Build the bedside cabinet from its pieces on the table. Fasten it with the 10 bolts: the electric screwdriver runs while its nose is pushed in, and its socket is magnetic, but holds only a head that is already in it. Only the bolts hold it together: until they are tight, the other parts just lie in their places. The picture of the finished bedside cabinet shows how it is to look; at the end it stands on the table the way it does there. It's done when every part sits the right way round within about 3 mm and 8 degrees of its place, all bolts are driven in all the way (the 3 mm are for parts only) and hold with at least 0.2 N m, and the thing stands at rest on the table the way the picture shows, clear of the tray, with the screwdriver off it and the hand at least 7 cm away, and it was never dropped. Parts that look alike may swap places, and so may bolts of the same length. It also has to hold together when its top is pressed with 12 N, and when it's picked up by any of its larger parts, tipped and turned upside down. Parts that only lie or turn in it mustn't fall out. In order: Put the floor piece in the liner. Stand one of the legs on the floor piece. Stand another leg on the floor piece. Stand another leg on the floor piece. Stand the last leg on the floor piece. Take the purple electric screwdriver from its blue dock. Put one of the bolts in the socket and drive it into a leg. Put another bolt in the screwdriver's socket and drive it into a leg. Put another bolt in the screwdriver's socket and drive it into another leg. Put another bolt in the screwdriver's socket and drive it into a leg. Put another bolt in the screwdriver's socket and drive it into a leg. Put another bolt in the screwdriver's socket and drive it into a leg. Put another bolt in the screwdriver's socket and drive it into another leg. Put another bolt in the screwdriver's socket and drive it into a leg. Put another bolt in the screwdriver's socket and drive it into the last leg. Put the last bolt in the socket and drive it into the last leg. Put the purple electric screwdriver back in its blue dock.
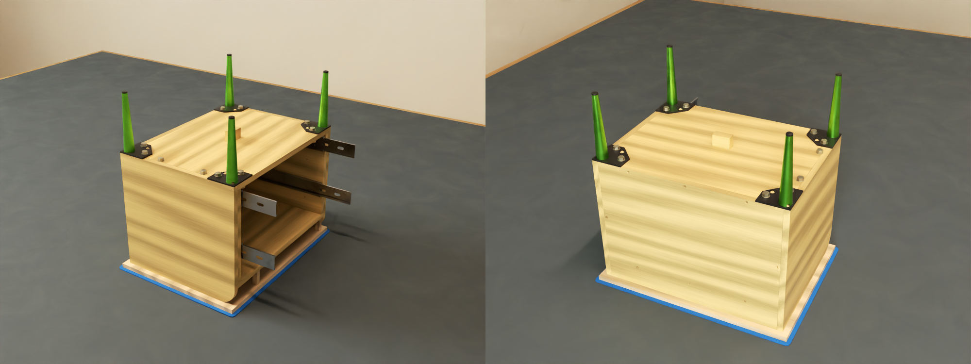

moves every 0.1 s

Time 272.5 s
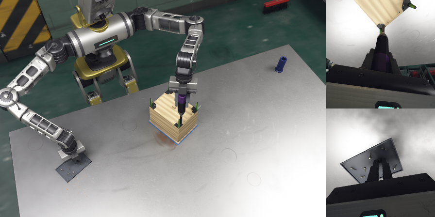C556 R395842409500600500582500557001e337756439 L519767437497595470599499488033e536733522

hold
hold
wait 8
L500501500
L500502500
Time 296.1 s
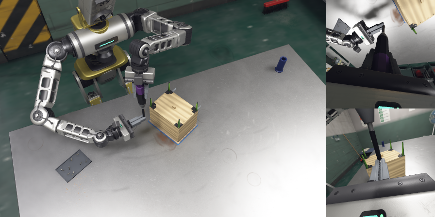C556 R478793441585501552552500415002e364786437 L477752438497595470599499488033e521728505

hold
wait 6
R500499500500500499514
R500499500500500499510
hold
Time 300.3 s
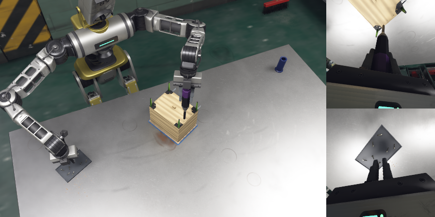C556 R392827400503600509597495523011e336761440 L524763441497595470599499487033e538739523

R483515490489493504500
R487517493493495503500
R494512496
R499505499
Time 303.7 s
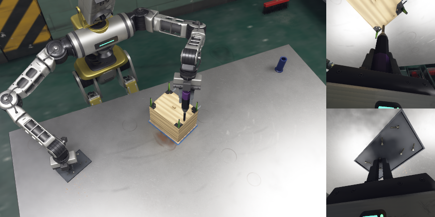C556 R387842398499600500596501529011e335764441 L524766441497595470599500488033e538741523

L500503500
L499503500
L500503500
L500502500
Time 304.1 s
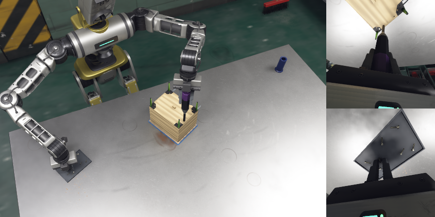C556 R387842398499600500596501529011e335764441 L524767441497595470599500488033e539742523

R500500500500500500489
hold
hold
hold
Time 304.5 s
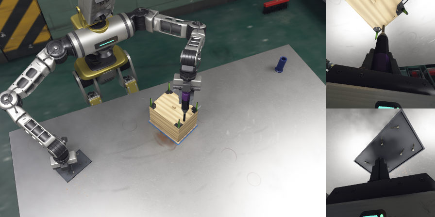C556 R387842398499600500596501529002e335764441 L524767441497595470599499488033e539742523

hold
hold
hold
hold
hold
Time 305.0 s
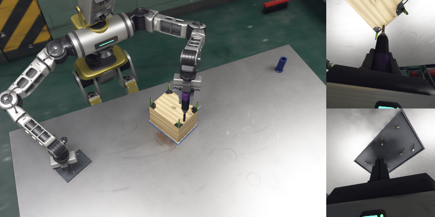C556 R387842398499600500596500529002e335764441 L524767441497595470599499488033e539742523

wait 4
L500502500
L500503500
L500504500
L500504500
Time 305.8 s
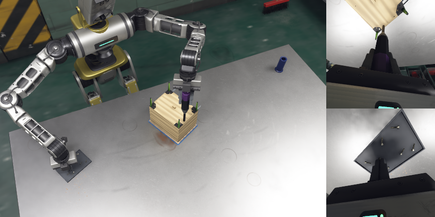C556 R387842398499600500596501529002e335764441 L524768441497595469599499487033e539742524

hold
hold
hold
hold
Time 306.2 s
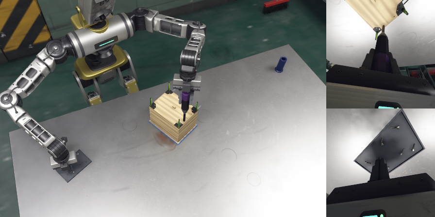C556 R387842398499600500596501529002e335764441 L524768441497595469599499487033e539742524

Le499508498
R500498500e500497499 L500504500
R501489500501500500500
R503481502502501499500 L501504500
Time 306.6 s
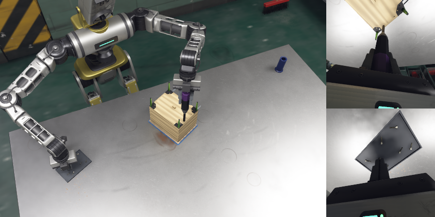C556 R388839398500600501596500529002e335763441 L523768441497595469599499487033e539743523

R509482506506504498500
R515485509509507497500
R519489511512508496500 L500504499
R520491512512508496500 L500505499
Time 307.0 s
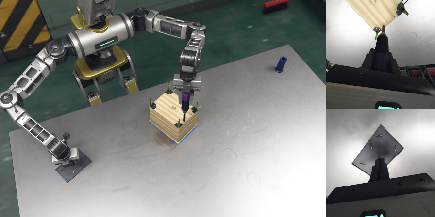C556 R395832402506599515598491518002e337762440 L524768441497595469599499488033e539743523

R521492512512509496500
R522492512512509495500
R523491512512508495500
R523491513513508495500
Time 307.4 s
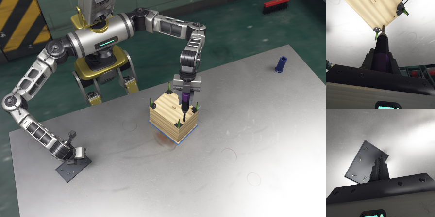C556 R404828408516594531598482503002e342764437 L523768441497595470599499488033e539743523

R524491513513509495500 L501505500
R525491513512509496500
R526490513512508496500
R525490513512509495500
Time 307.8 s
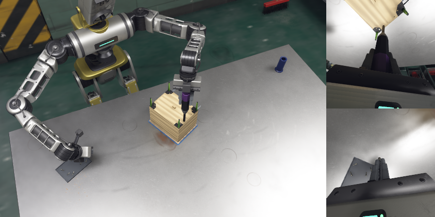C556 R416824413527585546596477485002e347766435 L524769441497595469599499487033e539744523

R525490513512509495500
R526489512512509495500 L500505500
R527489512512508495500e509502497
R527490513513508496500
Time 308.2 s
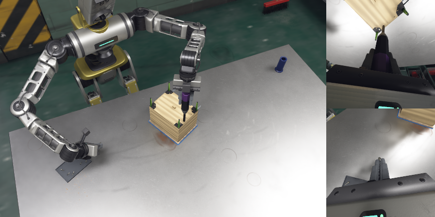C556 R427819419540573556591474468002e350768434 L524769441497595469599499488033e539744524

R527489513513509496500
R526489512512509495500
R526488512512509495500 L500506499
R525488512512509495500
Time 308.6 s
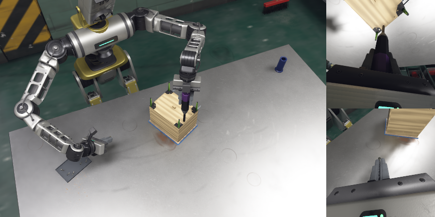C556 R439814425553558562584476451002e353771434 L523769441497595469599499488033e539744524

R525489512512508495500
R526489511512508495500
R525489510512509496500
R524489510512509496500
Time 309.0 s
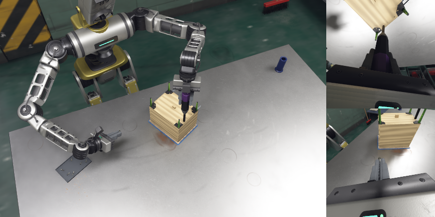C556 R449810429563545563576480438002e355775434 L523769441497595469599499488033e539744523

R524490510512509495500
R523490509512509495500
R522490509512509495500e502507501
R522490508512509495500 L501506500
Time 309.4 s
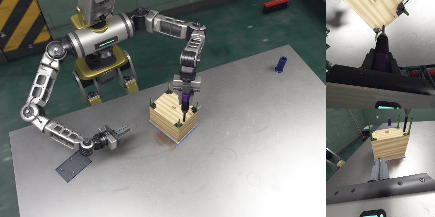C556 R461804434576526560564489424002e357778435 L523769441497595469599499488033e539744523

R522490508512508496500
R523491509512508496500
R523492510510507496500 L500505499
R523492510508506497500
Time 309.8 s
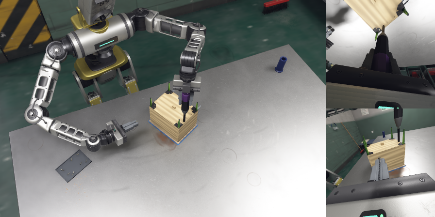C556 R471800438583511554555498416002e359783437 L523769441497595469599499487033e539744523

R521495511505504498500
R518498510 L501506500
R511499506
R505500502
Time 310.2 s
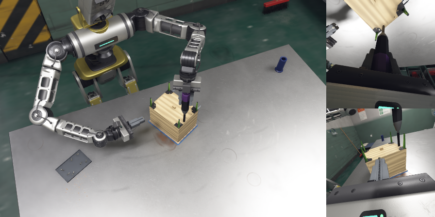C556 R477799442585509552552500415002e363786437 L524769441497595469599499487033e539744524

R502501501
hold
hold
hold
